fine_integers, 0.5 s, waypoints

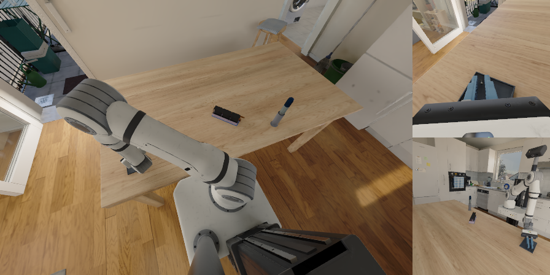R 450 415 784, 70 45 -55, 53 -85 0, 14. Base. Camera -13 126 1503, 48 -18 -86, -35 -94 0
44999,41468,78384,-24575,-7075,-13142,1370,0,0,0

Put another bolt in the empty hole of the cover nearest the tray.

45017,41476,78009,-24494,-7015,-13182,870,-4,-1,0
